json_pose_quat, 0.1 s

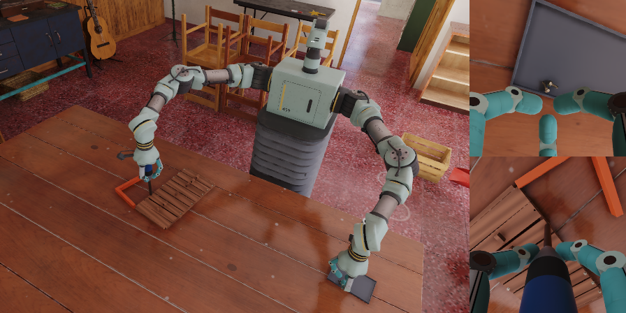R 612 -408 122, 1 -1 -100, -97 -26 0, 21, tips 0 -18 146, 17 8 146, -16 8 146. L 605 391 35, 1 0 -100, -67 74 0, 14, tips 0 15 133, 13 -7 133, -13 -7 132. Base. Camera 1289 244 997, -71 -30 -64, -45 89 8
{"right": {"position": [0.612, -0.408, 0.122], "rotation": [0.003, 0.794, -0.608, 0.007], "gripper": 0.021, "thumb": [0.000, -0.018, 0.146], "index": [0.017, 0.008, 0.146], "middle": [-0.016, 0.008, 0.146]}, "left": {"position": [0.605, 0.391, 0.035], "rotation": [0.004, -0.361, 0.932, 0.001], "gripper": 0.014, "thumb": [0.000, 0.015, 0.133], "index": [0.013, -0.007, 0.133], "middle": [-0.013, -0.007, 0.132]}, "base": [0.000, 0.000, 0.000]}

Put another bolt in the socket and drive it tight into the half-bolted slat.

{"right": {"position": [0.612, -0.408, 0.117], "rotation": [0.003, 0.794, -0.608, 0.005], "gripper": 0.006, "thumb": [-0.002, 0.000, 0.137], "index": [-0.012, -0.006, 0.126], "middle": [0.012, -0.006, 0.126]}, "left": {"position": [0.606, 0.390, 0.035], "thumb": [0.000, 0.015, 0.132], "index": [0.014, -0.008, 0.132]}}
